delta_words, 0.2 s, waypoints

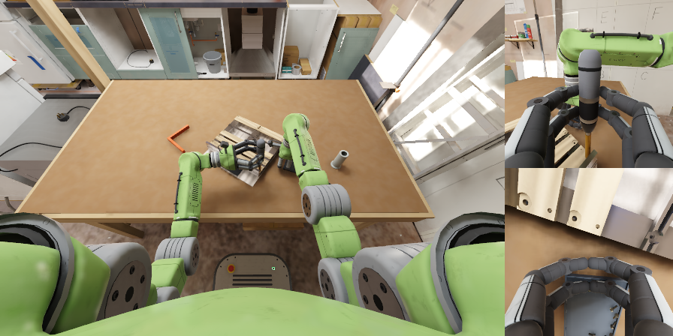R 150 700 465, -3 100 0, 24 0 97, 0, tips 18 -7 130, 18 6 131, -18 7 129, -18 -7 129. L 27 532 398, 98 0 17, 17 2 -98, 23, tips 18 20 145, 18 -19 145, -18 -19 146, -18 20 146. Base. Head 0 58. Camera 1460, 0 85 53, 100 0 0

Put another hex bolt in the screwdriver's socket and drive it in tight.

R right 0 tipaway 0t500501499i500497498m500498500r500502500 L down 6 near 1 tipnear 1 close 15t500470484i501543474m501543473r501457475 B500500500
